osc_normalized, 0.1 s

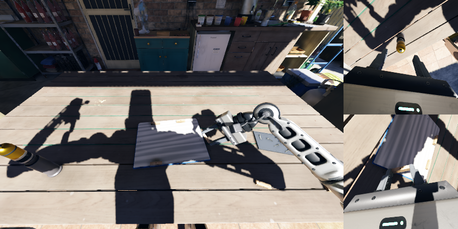R 378 -149 67, 6 63 -77, 63 57 52, 46. L 257 460 241, -1 0 -100, -69 -72 0, 68. Base. Head 1 47. Camera 120 1 478, 68 1 -73, 2 -100 0

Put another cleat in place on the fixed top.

[0.033, 0.036, -0.016, 0.066, 0.157, -0.117, 0.33, 0.000, 0.000, 0.000, 0.000, 0.000, 0.000, -0.24, 0.000, 0.000, 0.000, 0.000, 0.000]
